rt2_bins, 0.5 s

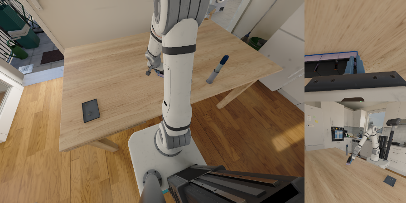R 537 -124 803, 27 -28 -92, 74 67 2, 6. Base. Camera -13 126 1372, 48 -18 -86, -35 -94 0

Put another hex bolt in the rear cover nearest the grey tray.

0 128 127 126 126 126 128 243 128 128 128
